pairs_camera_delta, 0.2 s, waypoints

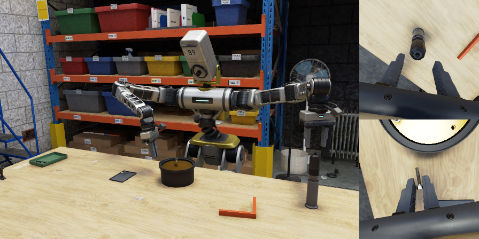R -121 166 1489, 21 96 17, -29 23 -93, 13. L 491 88 1119, 3 97 23, -100 5 -8, 50. Base. Camera 602, -3 -97 -23

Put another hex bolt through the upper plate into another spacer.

R: position x=+15 y=-24 z=-33 rotation rx=+3.6 ry=-10.8 rz=+12.9 grip=-13 | L: position x=-1 y=+0 z=+0 rotation rx=+0.0 ry=+0.0 rz=+0.1 | base forward=+0 left=+0 turn_left=+0.0
